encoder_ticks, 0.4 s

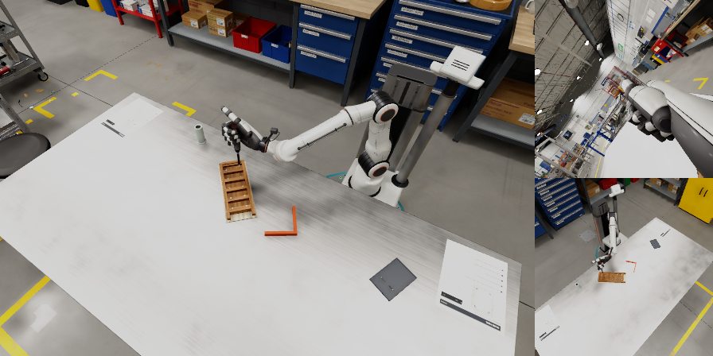R joints 43 6 108 -141 53 -152, 510 -580 1036, 76 -65 8, -65 -75 7, 0, tips 79 141 111, 31 54 86, 7 51 77, -17 53 67, -39 54 86. Torso joints 179. Base. Camera 1151 51 1847, -54 -32 -78, -51 86 0
2533,2112,3276,449,2651,314,0,79,141,111,31,54,86,7,51,77,-17,53,67,-39,54,86,179,0,0,2048

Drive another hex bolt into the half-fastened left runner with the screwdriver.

2533,2114,3277,455,2647,308,0,79,142,110,31,57,83,8,54,78,-17,53,67,-39,56,84,179,0,0,2048
